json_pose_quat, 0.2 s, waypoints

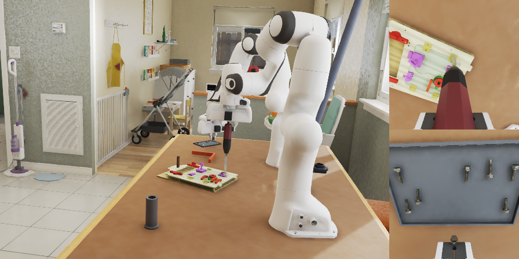R 445 -605 49, 0 3 -100, -70 -72 -2, 2. L 319 -56 233, 1 0 -100, -100 0 -1, 34. Camera 208 1623 590, 15 -96 -22, -99 -16 4
{"right": {"position": [0.445, -0.605, 0.049], "rotation": [0.015, -0.926, 0.376, 0.009], "gripper": 0.002}, "left": {"position": [0.319, -0.056, 0.233], "rotation": [0.001, -0.708, 0.706, -0.004], "gripper": 0.034}}

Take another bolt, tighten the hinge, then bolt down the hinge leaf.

{"right": {"position": [0.444, -0.580, 0.057], "rotation": [0.041, -0.872, 0.488, 0.030], "gripper": 0.000}, "left": {"position": [0.319, -0.055, 0.231], "rotation": [0.000, -0.708, 0.706, -0.002], "gripper": 0.000}}
